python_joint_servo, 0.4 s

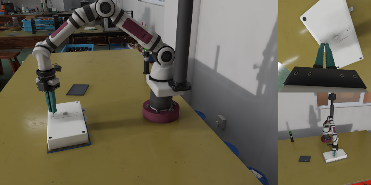R joints 0 46 83 -16 60 -75, 471 2 844, 0 0 -100, -85 52 0, 6. Camera 314 918 1303, -20 -89 -41, -97 22 0
arm.servo_j([-0.004, 0.794, 1.455, -0.277, 1.048, -1.302])
arm.gripper.move(0.006)

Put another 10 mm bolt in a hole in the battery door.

arm.servo_j([-0.003, 0.806, 1.455, -0.273, 1.034, -1.299])
arm.gripper.move(0.007)
